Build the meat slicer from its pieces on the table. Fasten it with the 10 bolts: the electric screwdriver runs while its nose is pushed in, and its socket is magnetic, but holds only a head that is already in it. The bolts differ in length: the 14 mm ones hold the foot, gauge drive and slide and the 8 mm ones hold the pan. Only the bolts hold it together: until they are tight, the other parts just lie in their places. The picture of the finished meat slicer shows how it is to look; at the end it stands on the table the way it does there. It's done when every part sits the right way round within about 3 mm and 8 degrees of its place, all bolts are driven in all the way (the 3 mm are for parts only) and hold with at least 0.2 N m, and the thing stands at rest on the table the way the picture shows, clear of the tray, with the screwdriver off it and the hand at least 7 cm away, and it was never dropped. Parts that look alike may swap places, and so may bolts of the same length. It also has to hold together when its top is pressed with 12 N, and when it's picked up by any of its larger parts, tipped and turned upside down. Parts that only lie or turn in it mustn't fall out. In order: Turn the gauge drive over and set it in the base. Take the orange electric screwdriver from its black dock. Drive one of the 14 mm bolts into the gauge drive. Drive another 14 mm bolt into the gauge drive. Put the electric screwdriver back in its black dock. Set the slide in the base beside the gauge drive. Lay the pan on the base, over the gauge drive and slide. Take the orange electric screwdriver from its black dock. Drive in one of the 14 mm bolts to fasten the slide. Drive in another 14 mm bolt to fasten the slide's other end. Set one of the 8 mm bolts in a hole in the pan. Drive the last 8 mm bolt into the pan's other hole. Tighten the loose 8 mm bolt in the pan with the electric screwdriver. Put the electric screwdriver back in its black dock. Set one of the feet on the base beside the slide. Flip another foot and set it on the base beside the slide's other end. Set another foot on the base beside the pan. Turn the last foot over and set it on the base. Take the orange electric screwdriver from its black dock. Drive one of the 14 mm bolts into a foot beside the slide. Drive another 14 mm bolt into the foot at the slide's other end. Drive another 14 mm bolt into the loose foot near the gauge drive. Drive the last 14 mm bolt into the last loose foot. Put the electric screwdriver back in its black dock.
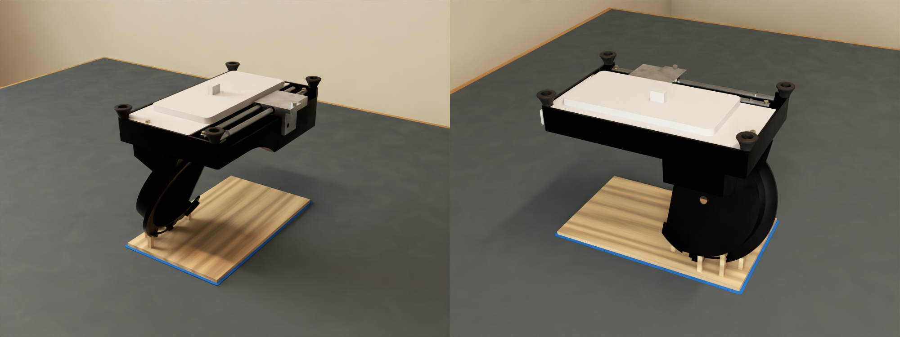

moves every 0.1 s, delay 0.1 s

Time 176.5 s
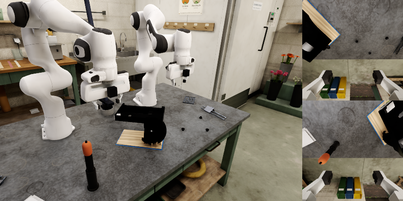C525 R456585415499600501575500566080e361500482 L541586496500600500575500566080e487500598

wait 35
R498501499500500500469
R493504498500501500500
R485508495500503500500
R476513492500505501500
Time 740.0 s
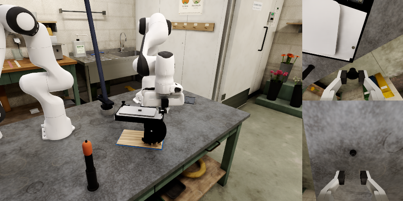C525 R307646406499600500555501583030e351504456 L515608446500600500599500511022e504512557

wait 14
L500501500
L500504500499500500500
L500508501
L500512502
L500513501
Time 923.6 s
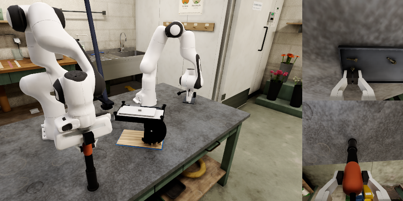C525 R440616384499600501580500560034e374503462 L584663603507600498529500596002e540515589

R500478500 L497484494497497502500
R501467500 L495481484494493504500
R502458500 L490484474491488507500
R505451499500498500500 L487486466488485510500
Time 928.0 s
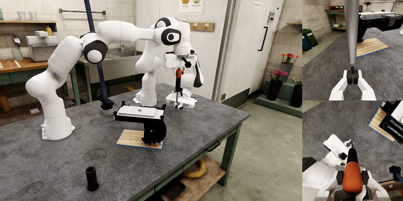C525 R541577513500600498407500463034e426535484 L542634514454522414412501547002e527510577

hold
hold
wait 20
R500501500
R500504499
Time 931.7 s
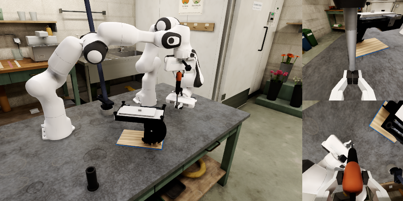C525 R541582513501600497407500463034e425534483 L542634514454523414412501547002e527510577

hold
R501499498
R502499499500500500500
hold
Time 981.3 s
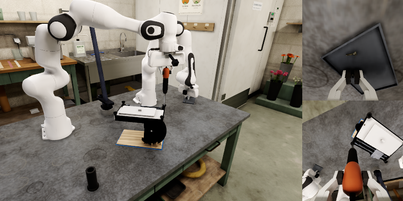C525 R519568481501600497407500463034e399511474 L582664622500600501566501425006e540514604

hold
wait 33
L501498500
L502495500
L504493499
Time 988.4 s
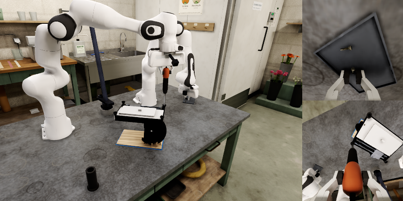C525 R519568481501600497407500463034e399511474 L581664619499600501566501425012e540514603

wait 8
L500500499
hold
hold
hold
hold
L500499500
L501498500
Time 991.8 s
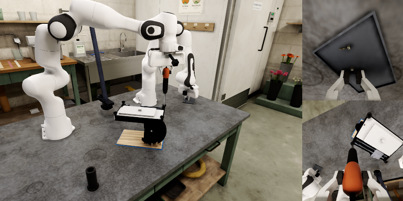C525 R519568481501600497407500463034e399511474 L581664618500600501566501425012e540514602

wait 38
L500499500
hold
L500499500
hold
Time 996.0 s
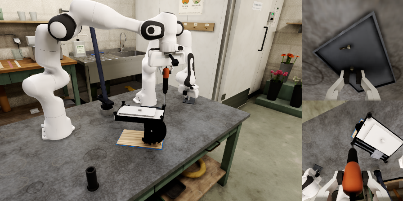C525 R519568481501600497407500463034e399511474 L581664618500600501566501425012e540514602

hold
hold
hold
L500500500500500500488
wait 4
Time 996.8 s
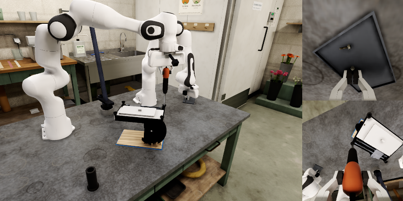C525 R519568481501600497407500463034e399511474 L581664618500600501566501424002e540514602

hold
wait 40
L500499500
R500497501 L499496500e497497494
R501493501 L499492500500499500500
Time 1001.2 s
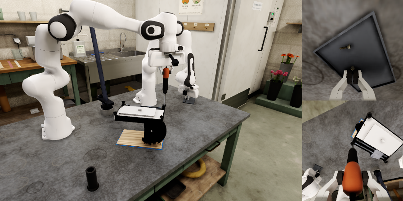C525 R519568481501600497407500463034e399511474 L581663618500600500566501424002e539513601

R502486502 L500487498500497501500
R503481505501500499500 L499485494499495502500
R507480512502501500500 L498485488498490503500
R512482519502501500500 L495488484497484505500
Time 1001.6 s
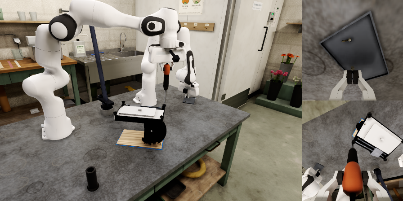C525 R521561484501600499407501464034e401512474 L580657616497600499572501431002e532509598

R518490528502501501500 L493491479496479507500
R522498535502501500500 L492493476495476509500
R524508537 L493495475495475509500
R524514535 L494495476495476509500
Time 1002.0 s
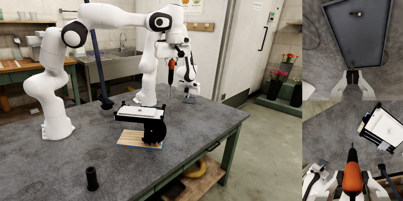C525 R530560497501600501406501465034e412520477 L577654606487599491591508459003e526507595

R522522534500499500500 L494495476495476510500
R520526532499499500500 L493494476496476511500
R517527528498499499500 L493494477497476511500
R514525522498499499500 L493493477497476511500
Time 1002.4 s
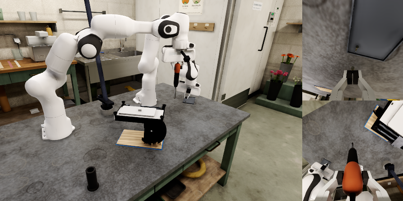C525 R539570509500600499407500464034e423532483 L573652597477595481597522494002e523505595

R510518514 L492493475497477512500
R506511507499499499500 L492494474497477512500
L494494475497477513500
L495495475498477514500
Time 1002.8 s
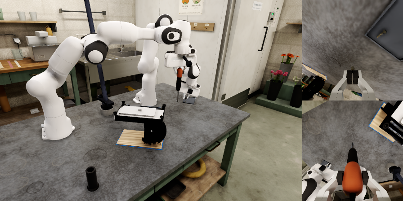C525 R542576513502600497407501463034e426536485 L570649586469590469588539526002e521505594

R499499500 L494495474498478514500
L492495474498478515500
L492494475499478515500
L492494476499479516500
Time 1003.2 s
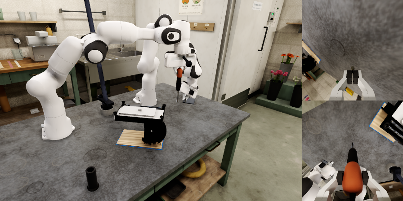C525 R542576513502600498407501463034e426535485 L566647576462582457564556552002e522505593

L492493476499480517500
L493494475499480517500
L494495475500480517500
L494496475500481518500
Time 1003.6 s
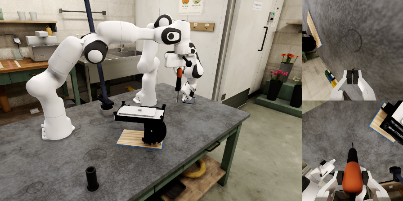C525 R542576513502600498407501463034e426535485 L563645565458573446530567568002e522505592

L493495475499482519500
L492494474499482520500
L493493475500483520500
L494493476500484521500
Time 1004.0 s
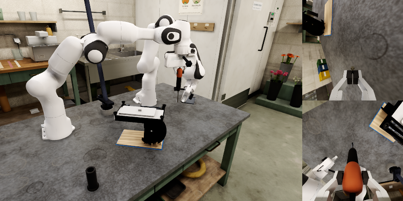C525 R542576513502600498407501463034e426535485 L559643555454561436490569572002e524506589

L494493476500484522500
L492493475500485522500
L492493475500486522500
L492493475500487522500
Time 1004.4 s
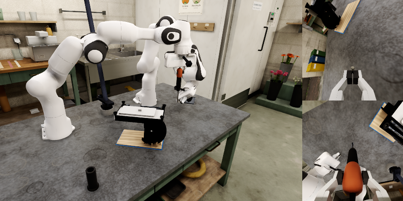C525 R542576513502600498407501463034e426535485 L555640544452547426453557567002e527507587

L492494475500487523500
L492495475500488524500
L493496476500489525500
L493495476500490524500
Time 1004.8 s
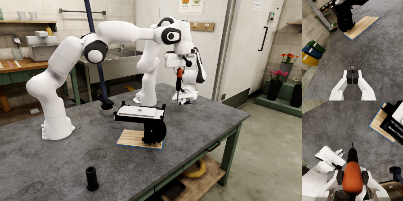C525 R542576513502600498407501463034e426535485 L551637534451532419425533558002e530510583

L492494476499491524500
L490494474499493522500
L489495473499495518500
L490496474500496512500
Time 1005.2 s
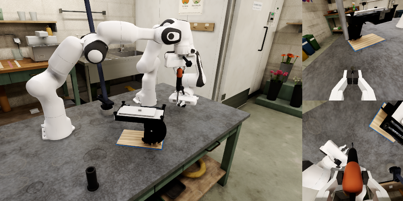C525 R542576513502600498407501463034e426535485 L546635523452518414413506549002e533512579

L490498476500498506500
L491499480500499502500
L494499486
L496499492
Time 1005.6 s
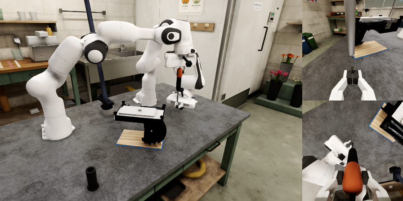C525 R542576513502600498407501463034e426535485 L542634515453515413412501547002e532512576

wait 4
L500500500
hold
hold
hold
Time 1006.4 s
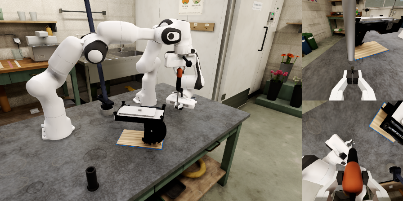C525 R542576513502600498407501463034e426535485 L542634514453515413412501547002e531512576

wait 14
R500501500
R500505500
R499509500
R499511500
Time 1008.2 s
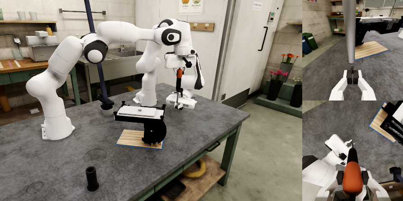C525 R542578513501600497407500463034e426535485 L542634514453515413412501547002e531512576

R499509500
R500506500 L500499500
R499503500
hold
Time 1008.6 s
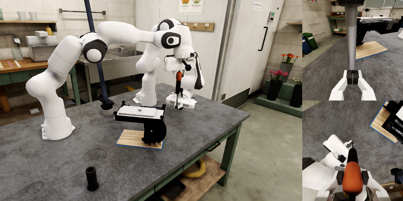C525 R542582513502600498407501463034e425534484 L542634514453515413412501547002e531512576

R500501499
hold
R500500500
R500500502
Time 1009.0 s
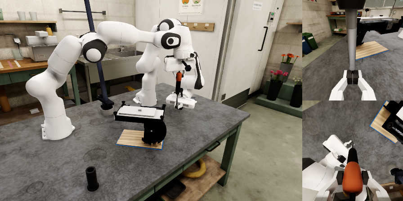C525 R542582513502600498407501463034e425534484 L542634514453515413412501547002e531512576

R499500501
R499501500
R499501498
R500501498
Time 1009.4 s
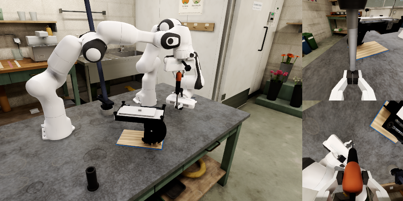C525 R541582513502600498407501463034e425533484 L542634514453515413412501548002e531512576

R500501499
R501502501
R500502501
hold
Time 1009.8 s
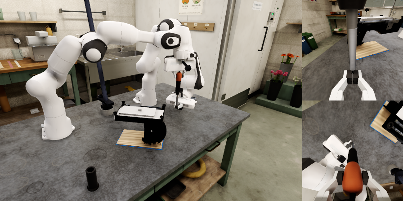C525 R542582513502600497407500463034e425534484 L542634514453516413412501547002e531512576

L500499500
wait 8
R500502501500501500500
R499501501500506500500
R499501500500511500500
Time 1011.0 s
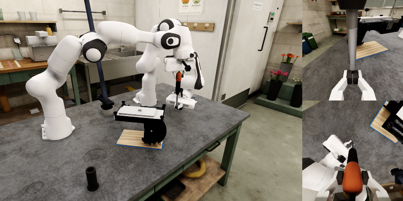C525 R541582513502600497406501465034e425534484 L542634514453515413412501548002e531512576

R499500500501513500500
R499501500500513500500
R500499501500513500500
R500499501500514500500
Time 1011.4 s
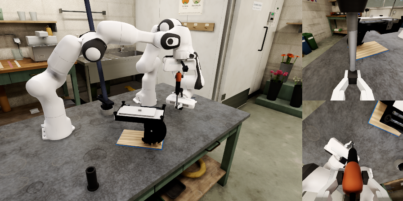C525 R541583514501600497401501483034e425533484 L542634514453515413412501548000e531512576

R500499500500514500500
R500499500500499500500
hold
hold
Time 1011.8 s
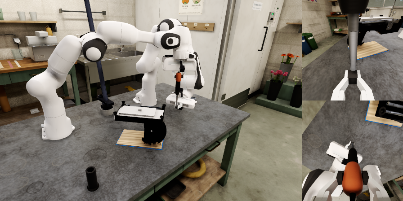C525 R541583514501600497400500491034e425534485 L542634514453515413412501547000e531512576

hold
hold
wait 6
R500500500
R500501500
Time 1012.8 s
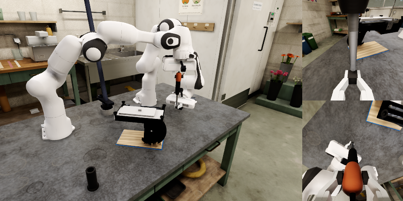C525 R541583514501600497400501490034e425534485 L542634514453515413412501547000e531512576

hold
L500499500500500500514
L500499500500500500510
hold
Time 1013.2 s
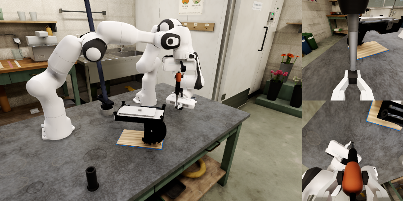C525 R541583514501600497400500490034e425534485 L542634514453515413412501547000e531512576

hold
L500500500
hold
hold
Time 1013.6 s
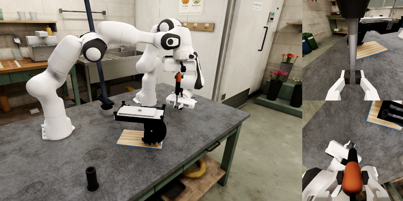C525 R541583514501600497400501490034e425534485 L542634514453515413412501547010e531512576

R500498500
R500497500
R500495500 L501500501
R500493500 L503500505
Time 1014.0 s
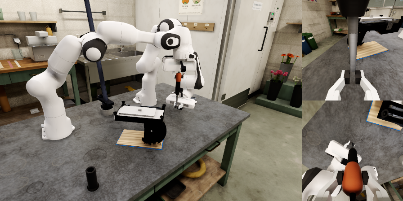C525 R541583513501600497400501490034e425534485 L542634514453515413412501548010e531512576

R500490500 L506500512
R500488500 L508500517
R500489500 L509500518
R500491500 L507500515
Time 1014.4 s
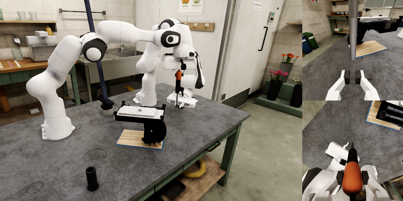C525 R541579514501600497400501490034e425534485 L545634519453515413412501547010e532512578

L504500509
hold
hold
hold
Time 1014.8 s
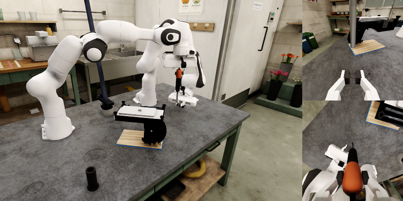C525 R541577514501600497400501490034e425534485 L546634522453515413412501547010e533512579

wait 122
R499497498 L499501500500501499500
R497494495500499500500 L498502500500504496500
R493489488500498500500 L497503499500508492500
R488485480500497500500 L495504499501512488500
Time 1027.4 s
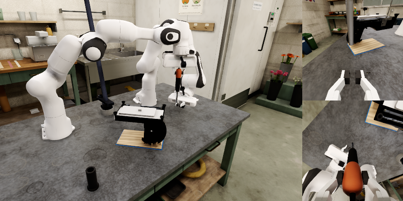C525 R540575511501600497401500489034e423532484 L546634522449518416415506553010e533512579

R483480473500496500500 L493504499501516485500
R479476469500495500500 L491504499501519483500
R477475467500494500500 L491505499500520482500
R475477466500494500500 L492505499499520483500
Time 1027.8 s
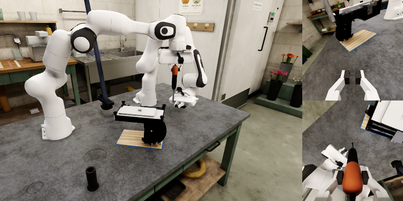C525 R531567499502600497402501481034e412520478 L543636522435531431435525572010e529511577

R475481465500495501500 L492506500498521484500
R474481464500495501500 L492506500497522484500
R473481463500495501500 L492505499497522484500
R472480463500496500500 L492505499496522484500
